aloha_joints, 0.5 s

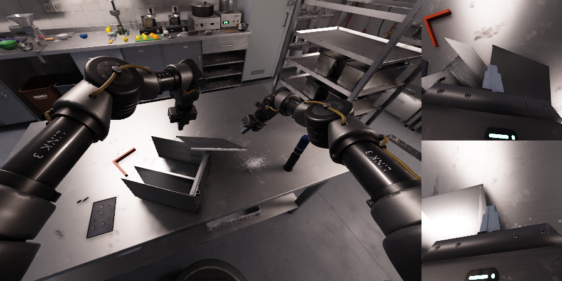R joints 83 11 -117 33 -40 33 -64, 751 -178 891, 23 41 -88, 28 -89 -35, 0. L joints 98 -5 -121 48 -76 10 -13, 682 136 984, 18 25 -95, 40 -90 -16, 0. Torso joints 787. Base. Camera 130 0 1483, 68 0 -73, -1 -100 0
[1.707, -0.081, -2.116, 0.841, -1.329, 0.170, -0.235, 0.00, 1.447, 0.192, -2.045, 0.568, -0.692, 0.573, -1.120, 0.00, 0.787, 0.000, 0.000, 0.000]

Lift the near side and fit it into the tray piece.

[1.680, -0.074, -2.126, 0.833, -1.335, 0.166, -0.232, 0.00, 1.384, 0.180, -2.028, 0.544, -0.638, 0.572, -1.122, 0.00, 0.787, 0.000, 0.000, 0.000]
